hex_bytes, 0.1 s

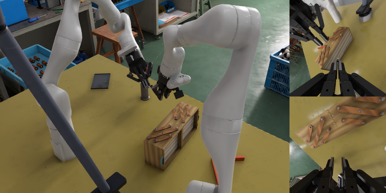R 46 713 972, -15 95 29, -89 0 -46, 20. L -26 728 1079, 36 59 -72, -88 48 -5, 3. Camera 945, -2 60 80, 100 4 0

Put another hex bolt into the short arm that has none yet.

800800800800800800C3E82B7B888182F844712F56
